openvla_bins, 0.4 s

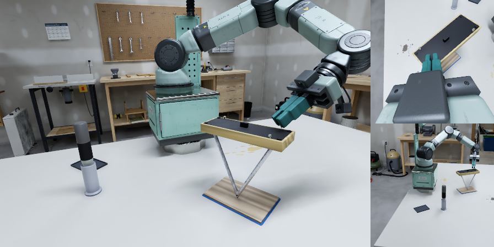R 219 -10 474, -74 67 1, -25 -29 93, 6. Camera 370, -4 -95 -30

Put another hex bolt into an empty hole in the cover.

128 130 129 127 126 134 0
